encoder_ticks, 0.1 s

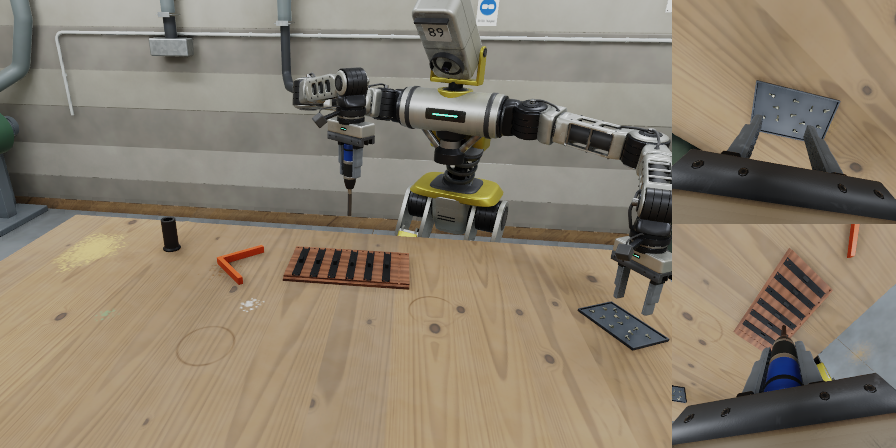R joints 102 24 -83 81 -81 103 73, 488 -99 258, 0 0 -100, -26 -97 0, 32. L joints 76 74 -82 71 -93 83 -43, 436 540 74, 0 2 -100, -65 -76 -2, 58. Torso joints 345. Base. Camera 1491 454 623, -79 -46 -40, -51 86 1
3206,2323,1101,2964,1128,3222,2879,32,2913,2885,1111,2859,991,2991,1559,58,345,0,0,2048

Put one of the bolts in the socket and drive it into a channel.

3206,2323,1102,2965,1128,3222,2879,22,2912,2870,1096,2829,993,2971,1295,50,346,0,0,2048
